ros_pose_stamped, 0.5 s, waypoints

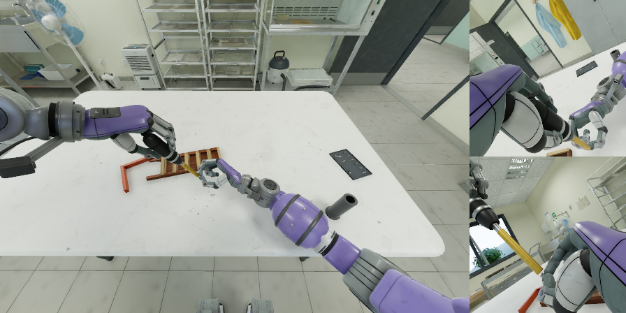R 436 118 885, -18 96 -20, 86 25 44, 0, tips 18 38 106, 19 51 108, 7 43 70, -10 41 62. L 407 161 1046, 18 -33 -93, -45 81 -37, 22, tips 16 -25 125, 24 -62 125, 6 -61 126, -10 -43 56. Base. Head 0 50. Camera 164 0 1308, 64 0 -77, 0 -100 0
right_pose: {position: {x: 0.4362, y: 0.1175, z: 0.8847}, orientation: {x: -0.345, y: -0.695, z: -0.505, w: 0.378}}
right_gripper: {position: 0.0000}
right_thumb: {thumb_x: 0.0177, thumb_y: 0.0379, thumb_z: 0.1059}
right_index: {index_x: 0.0192, index_y: 0.0506, index_z: 0.1079}
right_middle: {middle_x: 0.0065, middle_y: 0.0434, middle_z: 0.0698}
right_ring: {ring_x: -0.0099, ring_y: 0.0406, ring_z: 0.0617}
left_pose: {position: {x: 0.4072, y: 0.1613, z: 1.0460}, orientation: {x: -0.246, y: 0.950, z: -0.184, w: 0.048}}
left_gripper: {position: 0.0219}
left_thumb: {thumb_x: 0.0157, thumb_y: -0.0248, thumb_z: 0.1246}
left_index: {index_x: 0.0241, index_y: -0.0624, index_z: 0.1252}
left_middle: {middle_x: 0.0055, middle_y: -0.0608, middle_z: 0.1258}
left_ring: {ring_x: -0.0098, ring_y: -0.0431, ring_z: 0.0556}
base: {forward: 0.0000, left: 0.0000, turn_left: 0.000}
head: {pan: 0.000, tilt: 0.873}

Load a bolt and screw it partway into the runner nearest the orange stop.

right_pose: {position: {x: 0.4375, y: 0.1181, z: 0.8881}, orientation: {x: -0.345, y: -0.695, z: -0.505, w: 0.378}}
right_gripper: {position: 0.0003}
right_thumb: {thumb_x: 0.0179, thumb_y: 0.0391, thumb_z: 0.1051}
right_index: {index_x: 0.0192, index_y: 0.0498, index_z: 0.1070}
right_middle: {middle_x: 0.0065, middle_y: 0.0436, middle_z: 0.0702}
right_ring: {ring_x: -0.0099, ring_y: 0.0405, ring_z: 0.0618}
left_pose: {position: {x: 0.4072, y: 0.1613, z: 1.0468}, orientation: {x: -0.246, y: 0.950, z: -0.184, w: 0.048}}
left_gripper: {position: 0.0068}
left_thumb: {thumb_x: 0.0168, thumb_y: -0.0468, thumb_z: 0.1186}
left_index: {index_x: 0.0226, index_y: -0.0531, index_z: 0.1221}
left_middle: {middle_x: 0.0056, middle_y: -0.0492, middle_z: 0.1208}
left_ring: {ring_x: -0.0098, ring_y: -0.0431, ring_z: 0.0557}
